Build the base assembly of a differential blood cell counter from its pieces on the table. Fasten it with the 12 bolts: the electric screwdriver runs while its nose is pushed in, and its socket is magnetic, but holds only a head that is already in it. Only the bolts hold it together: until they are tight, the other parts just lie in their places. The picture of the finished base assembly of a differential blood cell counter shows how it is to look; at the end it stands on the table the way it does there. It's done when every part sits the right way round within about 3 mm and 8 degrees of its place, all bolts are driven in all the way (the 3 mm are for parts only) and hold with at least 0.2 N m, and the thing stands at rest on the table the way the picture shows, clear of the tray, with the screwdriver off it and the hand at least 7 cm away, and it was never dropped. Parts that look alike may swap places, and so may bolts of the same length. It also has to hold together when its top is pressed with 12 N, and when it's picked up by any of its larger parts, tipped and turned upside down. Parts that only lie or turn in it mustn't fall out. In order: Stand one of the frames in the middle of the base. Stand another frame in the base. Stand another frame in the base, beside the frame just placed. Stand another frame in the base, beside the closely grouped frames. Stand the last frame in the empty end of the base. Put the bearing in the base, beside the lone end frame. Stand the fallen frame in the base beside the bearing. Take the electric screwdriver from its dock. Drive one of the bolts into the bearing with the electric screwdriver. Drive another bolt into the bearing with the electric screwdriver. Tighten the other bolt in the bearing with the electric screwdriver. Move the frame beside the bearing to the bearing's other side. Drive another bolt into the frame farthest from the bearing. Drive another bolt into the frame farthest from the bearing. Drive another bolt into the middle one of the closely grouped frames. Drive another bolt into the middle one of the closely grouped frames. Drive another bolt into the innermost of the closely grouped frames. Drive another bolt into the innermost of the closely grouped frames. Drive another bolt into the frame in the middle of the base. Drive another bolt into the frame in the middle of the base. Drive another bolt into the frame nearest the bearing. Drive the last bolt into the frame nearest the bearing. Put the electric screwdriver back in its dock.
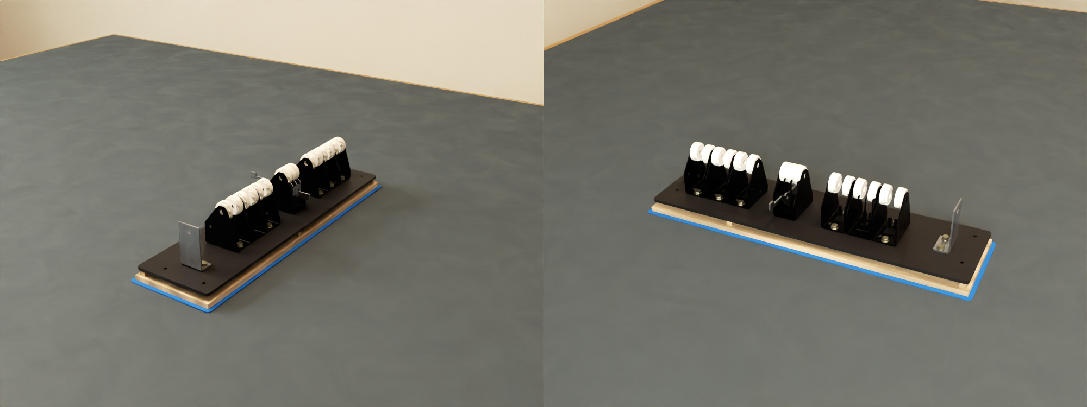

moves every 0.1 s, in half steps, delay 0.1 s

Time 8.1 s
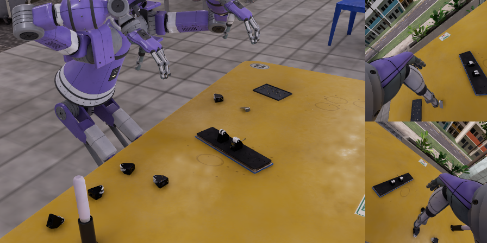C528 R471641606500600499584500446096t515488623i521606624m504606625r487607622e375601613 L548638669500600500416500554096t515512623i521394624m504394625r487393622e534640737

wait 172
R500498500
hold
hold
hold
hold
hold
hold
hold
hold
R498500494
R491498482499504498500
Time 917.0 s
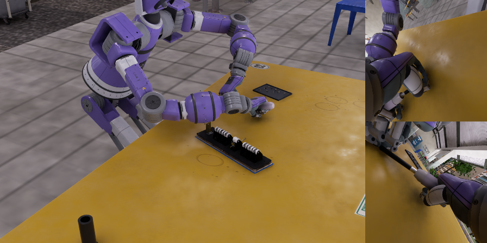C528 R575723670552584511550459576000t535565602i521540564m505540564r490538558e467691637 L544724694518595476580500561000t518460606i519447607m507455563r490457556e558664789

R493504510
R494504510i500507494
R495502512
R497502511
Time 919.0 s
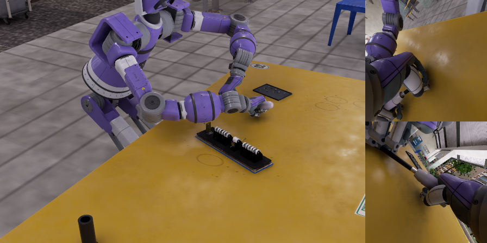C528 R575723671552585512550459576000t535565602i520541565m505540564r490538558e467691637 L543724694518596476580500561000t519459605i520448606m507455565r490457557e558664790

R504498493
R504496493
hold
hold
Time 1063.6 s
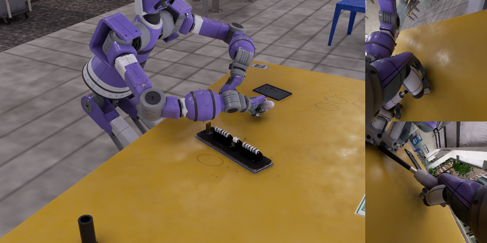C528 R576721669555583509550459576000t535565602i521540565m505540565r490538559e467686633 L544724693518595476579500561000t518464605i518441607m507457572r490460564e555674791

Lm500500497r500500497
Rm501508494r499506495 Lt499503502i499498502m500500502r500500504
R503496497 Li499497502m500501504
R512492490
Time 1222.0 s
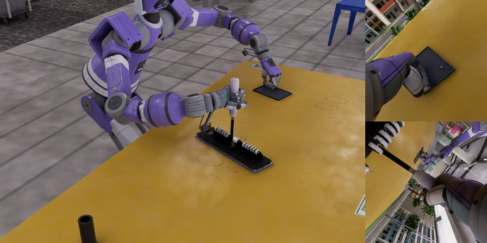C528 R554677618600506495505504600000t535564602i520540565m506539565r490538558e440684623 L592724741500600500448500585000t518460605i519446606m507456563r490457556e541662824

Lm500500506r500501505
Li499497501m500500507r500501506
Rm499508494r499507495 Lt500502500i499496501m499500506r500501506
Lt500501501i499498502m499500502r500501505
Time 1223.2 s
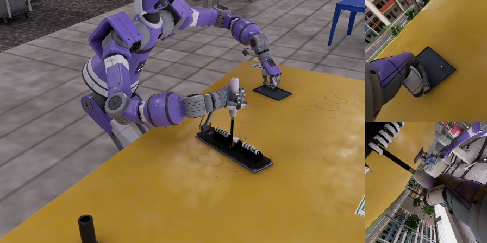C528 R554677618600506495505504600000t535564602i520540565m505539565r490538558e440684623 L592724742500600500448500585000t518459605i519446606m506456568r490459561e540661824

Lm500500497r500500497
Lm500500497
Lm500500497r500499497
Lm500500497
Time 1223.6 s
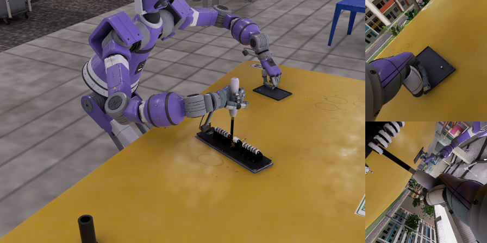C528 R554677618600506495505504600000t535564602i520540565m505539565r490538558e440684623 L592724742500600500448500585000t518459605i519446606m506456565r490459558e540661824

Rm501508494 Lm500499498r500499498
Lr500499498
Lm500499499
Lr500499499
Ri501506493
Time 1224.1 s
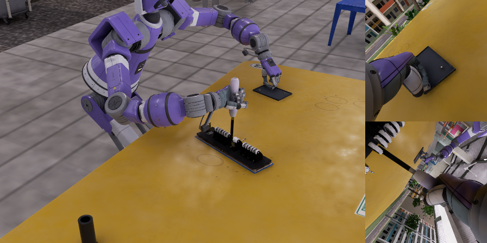C528 R554677618600506495505504600000t535564602i520540565m506539565r490537558e440684623 L592724742500600500448500585000t518459605i519446606m506455563r490458556e540661824

hold
hold
Rm499508495
hold
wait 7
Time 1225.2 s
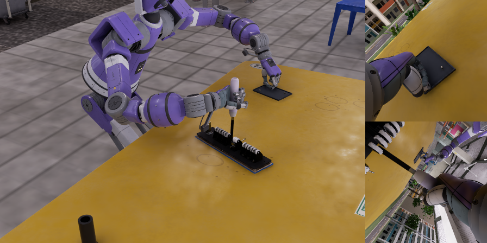C528 R554677618600506495505504600000t535564602i521540565m505539565r490537558e440684623 L592724742500600500448500585000t518459605i519446606m506455563r490457556e540661824

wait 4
Rm501508494
hold
hold
R498500501
R494502500
R493508498i500506493
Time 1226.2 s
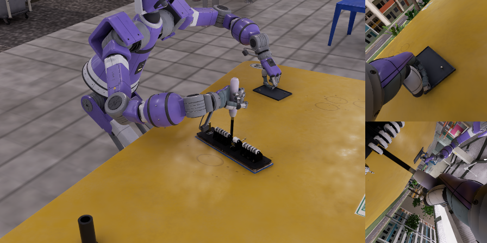C528 R554678618600506495505504600000t535564602i521540565m506539565r490537558e440685623 L592724742500600500448500585000t518459605i519446606m506455563r490457556e540661824

R495510497m499508495 Lt500497499
R498510499
R498508499
R498506499 Li500503499
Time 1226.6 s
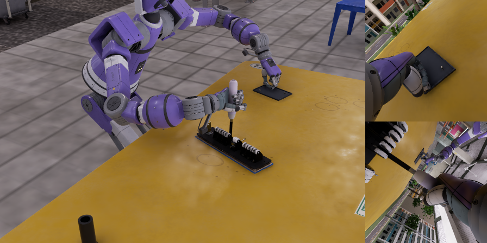C528 R553680618600506495505504600000t535564602i520540565m505539565r490538558e439685623 L592724742500600500448500585000t518459605i519446607m506455563r490457556e540661824

R500504500
R500504500
R500504500m500508494 Lt501497499
R500504500
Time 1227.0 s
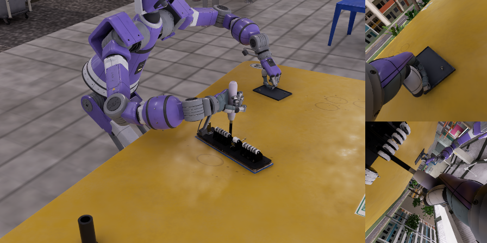C528 R553681618600506495505504600000t535564602i520540565m505539565r490538558e439686624 L592724742500600500448500585000t518459605i519446607m506455563r490457556e540661824

hold
R500504500 L502502499
hold
hold
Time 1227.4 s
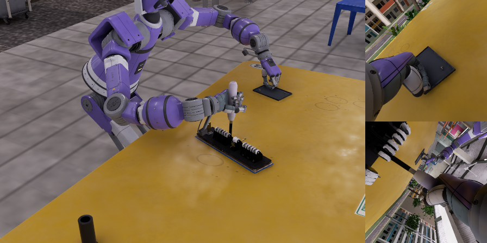C528 R553681618600507495505504600000t535564602i520540565m506539565r490538558e439686624 L592724742500600500448500585000t518459605i519446607m506455563r490457556e541661824

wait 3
Ri501506493m501508495r500507495
hold
R502506499
R502510501
R502510501
hold
hold
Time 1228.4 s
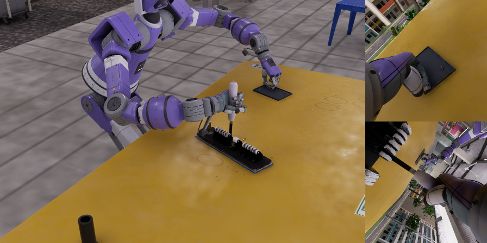C528 R553681618600507495505505600000t535564602i520540565m506539565r490538558e439686624 L592724742500600500448500585000t518459605i519446607m506455563r490457556e541661824

Rm500508494
hold
Rr499507495
Rm499508495
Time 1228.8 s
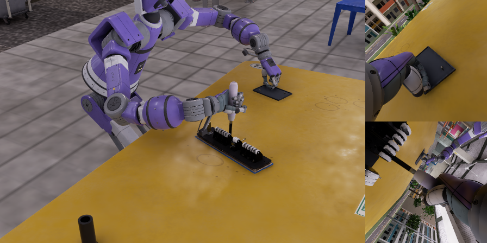C528 R553681618600508495505504600000t535564602i520540565m506539565r490537558e439686624 L592724742500600500448500585000t518459605i519446607m506455563r490457556e541662824

hold
hold
hold
hold
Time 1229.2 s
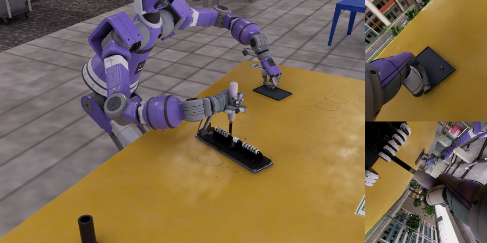C528 R553681618600508495505504600000t535564602i520540565m505539565r490537558e439686624 L592724742500600500448500585000t518459605i519446607m506455563r490457556e541662824

hold
R502508499
R503508497
hold
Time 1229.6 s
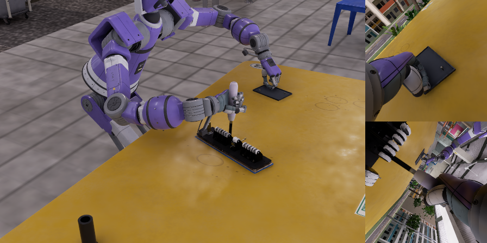C528 R553681618600508495505504600000t535564602i520540565m505539565r490537558e439686624 L592724742500600500448500585000t518459605i519446607m506455563r490457556e541662824

R503506497
Rm501508494 Lt500497498
R502506501
hold
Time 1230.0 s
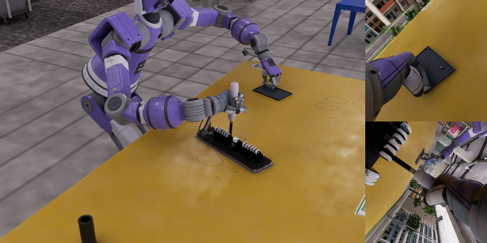C528 R554681618600508495505504600000t535564602i520540565m506539565r490537558e440686624 L592724742500600500448500585000t518459605i519446607m506455563r490457556e541662824

R501506502
R500506500
R499506498
hold
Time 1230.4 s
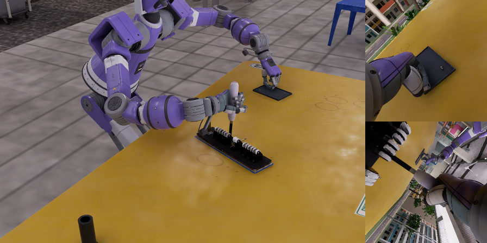C528 R553681618600508495505504600000t535564602i520540565m506539565r490537558e440686624 L592724742500600500448500585000t518459605i519446607m506455563r490457556e541662824

R499506496
hold
R503506497m499508495
hold
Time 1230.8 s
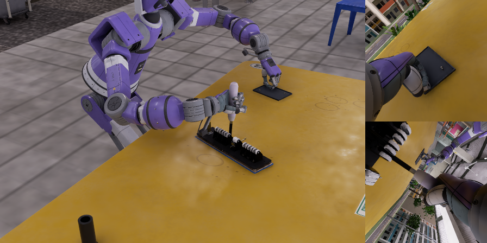C528 R553681617600508495505503600000t535564602i520540565m506539565r490537558e440686624 L592724742500600500448500585000t518459605i519446607m506455563r490457556e541662824

R504506499
hold
R504506501
R503506503
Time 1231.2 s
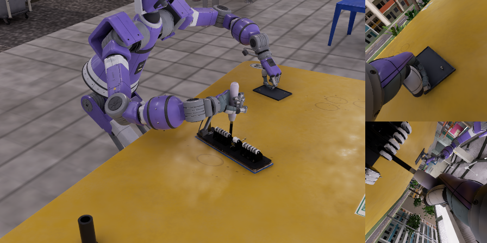C528 R554681617600508495505504600000t535564602i520540565m505539565r490537558e440685624 L592724742500600500448500585000t518459605i519446607m506455563r490457556e541662824

hold
R501506502
R501506502
R499506502m501508495
hold
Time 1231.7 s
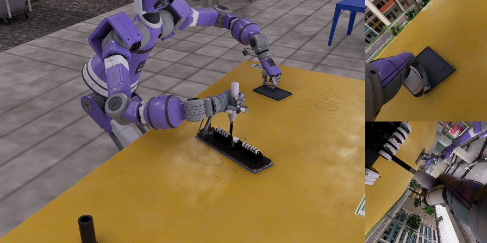C528 R554681618600508495505504600000t535564602i520540565m505539565r490538558e440685624 L592724742500600500448500585000t518459605i519446607m506455563r490457556e541662824

R498506501
R496502501
R496500499
hold
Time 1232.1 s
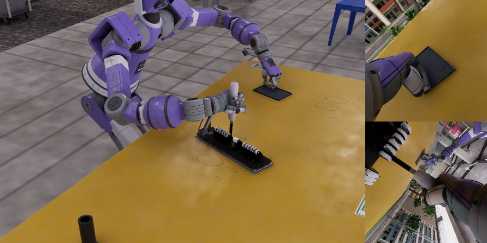C528 R553681618600507495505505600000t535564602i520540565m506539565r490537558e439685623 L592724742500600500448500585000t518459605i519446607m506455563r490457556e541662824

Ri500507494m500508494
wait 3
Ri501506493
hold
hold
R504508499m499508494
R504510499
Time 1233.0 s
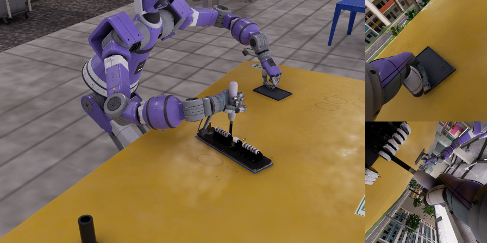C528 R553681618600507495505504600000t535564602i520540565m506539565r490537558e439686624 L592724742500600500448500585000t518459605i519446607m506455563r490457556e541662824

R504510499
hold
hold
Rm500508495
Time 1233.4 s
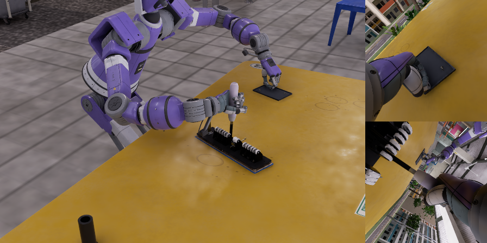C528 R554682617600508495505504600000t535564602i520540565m505539565r490537558e440686624 L592724741500600500448500585000t518459605i519446607m506455562r490457556e541662824

hold
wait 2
Rm501508495r500507496
Ri501506493
hold
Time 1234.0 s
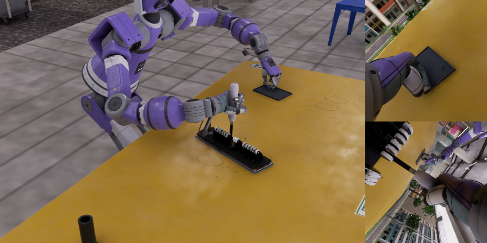C528 R554682617600507495505504600000t535564602i520540565m506539565r490538559e440686624 L592724742500600500448500585000t518459605i519446607m506455562r490457556e541662824

Rm500508494r500507495
hold
R498502501
hold
R500504500r499507495
R502502499
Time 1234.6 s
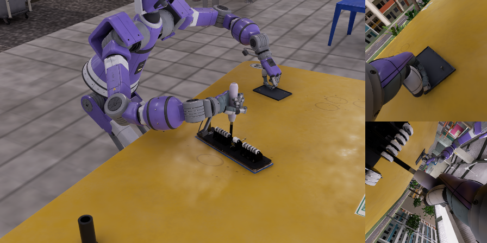C528 R554682618600507495505504600000t535564602i520540565m506539565r490538558e440686624 L592724742500600500448500585000t518459605i519446607m506455563r490457556e541662824

R502502501
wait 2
R501502502
hold
R499502502
R497502503
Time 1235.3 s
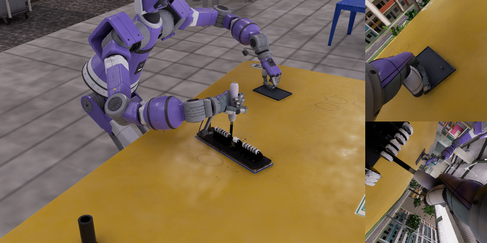C528 R554682618600507495505505600000t535564602i520540565m506539565r490538558e440686624 L592724742500600500448500585000t518459605i519446607m506455563r490457556e541662824

Rm499508494
R498502501
R498502499
hold
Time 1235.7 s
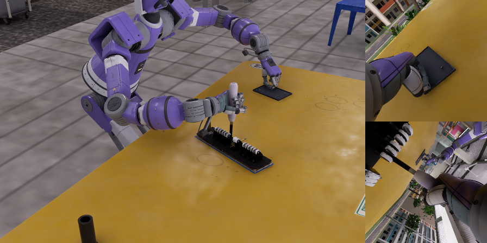C528 R553682618600507495505505600000t535564602i520540565m505539565r490538558e439686624 L592724742500600500448500585000t518459605i519446607m506455563r490457556e541662824

R498502499
R498502499m500508495
R497502497
R499502496
R499502496
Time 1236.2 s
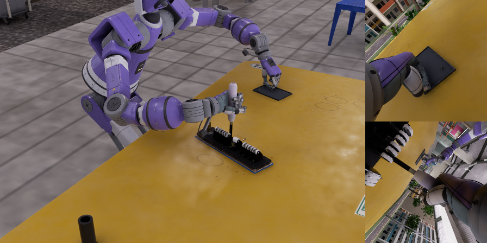C528 R553682618600507495505504600000t535564602i520540565m505539565r490537558e439686624 L592724742500600500448500585000t518459605i519446607m506455563r490457556e541662824

R501502496
Ri500506493m501508494
R501502498
R501502498 Lt499497498
hold
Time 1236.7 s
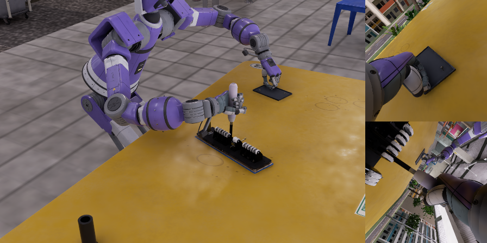C528 R553682617600507495505504600000t535564602i520540565m506539565r490537558e439686624 L592724742500600500448500585000t518459605i519446607m506455563r490457556e541662824

R504502499
hold
R504502499
hold
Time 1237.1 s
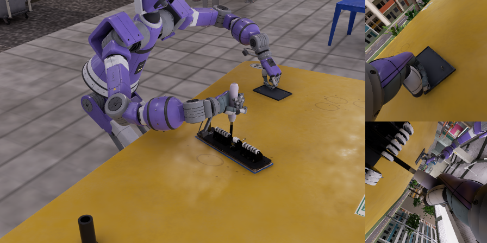C528 R554682617600507495505504600000t535564602i520540565m506539565r490537558e440686624 L592724742500600500448500585000t517459605i519446607m506455563r490457556e541662824

R502502499m499508495
R502502501 Lt501497499
hold
R502500501r499507495
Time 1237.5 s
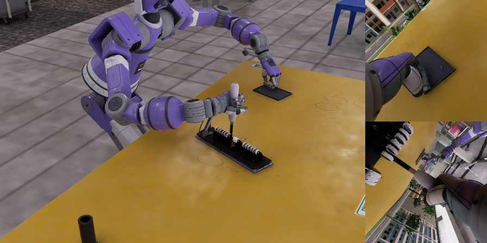C528 R554682617600508495505504600000t535564602i520540565m505539565r490538558e440686624 L592724742500600500448500585000t517459605i519446607m506455562r490457556e541662824

R502500501
R501500504i501506492
hold
R499500502
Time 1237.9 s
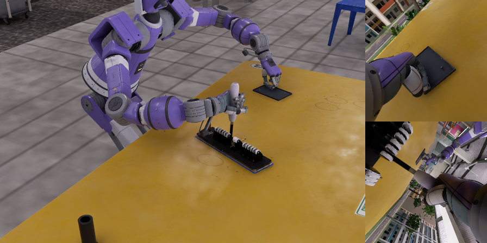C528 R554682618600508495505504600000t535564602i520540565m505539565r490538558e440686624 L592724742500600500448500585000t517459605i519446607m506455562r490457556e541662824

Ri501506493
R499500502m501508494
hold
R498500501
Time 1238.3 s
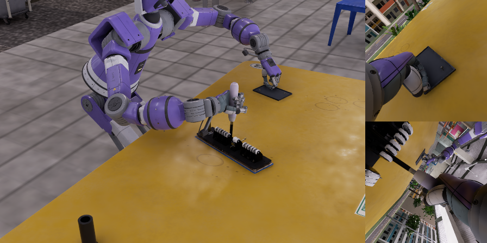C528 R554682618600507495505505600000t535564602i520540565m506539565r490538558e440686624 L592724741500600500448500585000t517459605i519446607m506455562r490457556e541661824

R498500501
R498498499
R497494497
Rm500508495
hold
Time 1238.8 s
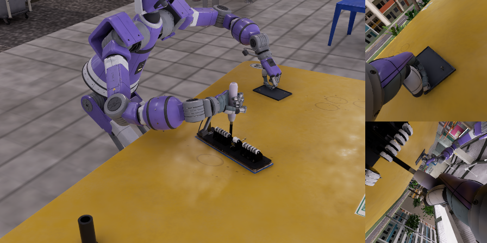C528 R553681618600507495505505600000t535564602i521540565m506539565r490537558e439686624 L592724741500600500448500585000t517459605i519446607m506455562r490457556e541661824

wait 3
R500498500
hold
Rm499508495
R500502500
R502506499
R504510501
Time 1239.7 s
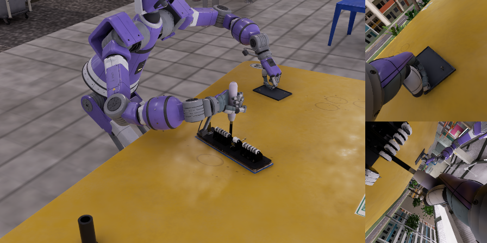C528 R553682618600506495505505600000t535564602i521540565m505539565r490537558e439686624 L592724741500600500448500585000t517459605i519446607m506455562r490457556e541661824

R504510501
R502512499r500507495
R500514500i500507494
R500514500
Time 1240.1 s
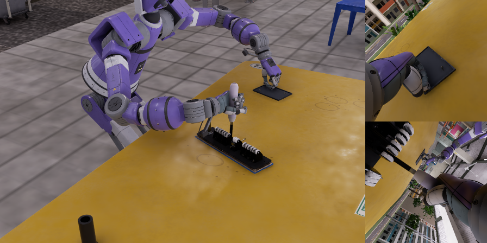C528 R554682618600507495505504600000t535564602i520540565m505539565r490538558e440686624 L592724742500600500448500585000t517459605i519446607m506455562r490457556e541662824

R500514500m501508494
R500514500
hold
hold
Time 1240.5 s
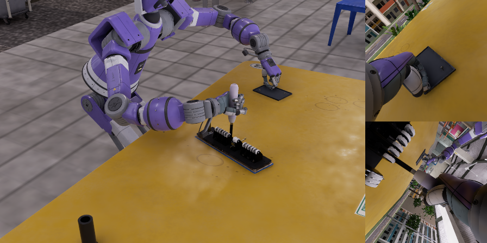C528 R554683618600508495505504600000t535564602i520540565m506539565r490538558e440686624 L592724742500600500448500585000t517459605i519446607m506455562r490457556e541662824

Ri501506493
hold
hold
hold
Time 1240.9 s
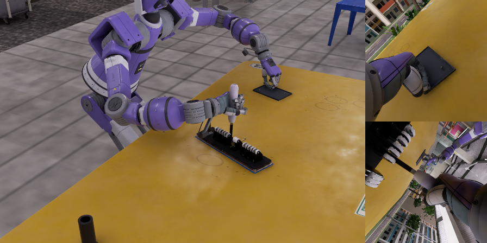C528 R554683618600508495505504600000t535564602i520540565m506539565r490538558e440686624 L592724742500600500448500585000t517459605i519446607m506455562r490457556e541662824

hold
hold
hold
Rm500508495
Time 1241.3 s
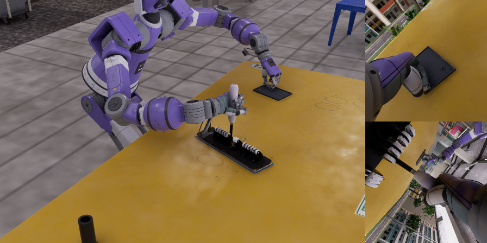C528 R554683618600508495505504600000t535564602i520540565m506539565r490538558e440686624 L592724742500600500448500585000t517459605i519446607m506455562r490457556e541662824

hold
hold
hold
hold
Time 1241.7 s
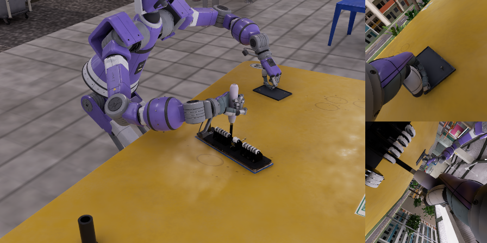C528 R554683618600508495505504600000t535564602i520540565m506539565r490538558e440686624 L592724742500600500448500585000t517459605i519446607m506455562r490457556e541662824

Ri501506493
hold
hold
hold
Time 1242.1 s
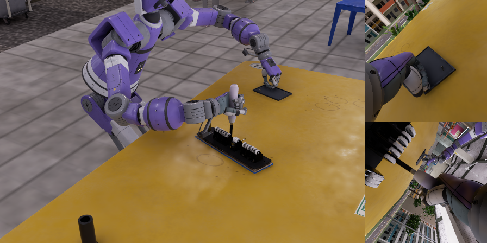C528 R554683618600508495505504600000t535564602i520540565m506539565r490538558e440686624 L592724742500600500448500585000t517459605i519446607m506455562r490457556e541662824

hold
Rm499508494
hold
hold
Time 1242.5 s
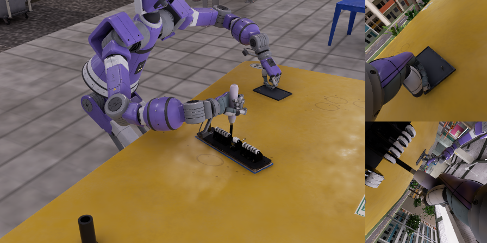C528 R554683618600508495505504600000t535564602i520540565m505539565r490538558e440686624 L592724742500600500448500585000t517459605i519446607m506455562r490457556e541662824

hold
Rr499507495
Rm500508494
hold
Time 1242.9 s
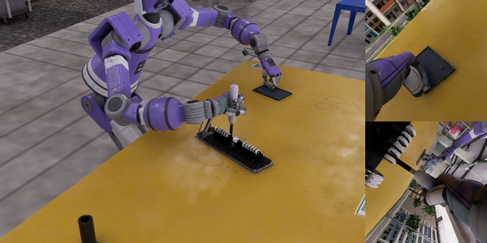C528 R554683618600508495505504600000t535564602i520540565m505539565r490538558e440686624 L592724742500600500448500585000t517459605i519446607m506455562r490457556e541662824

hold
Rm501508494
hold
hold
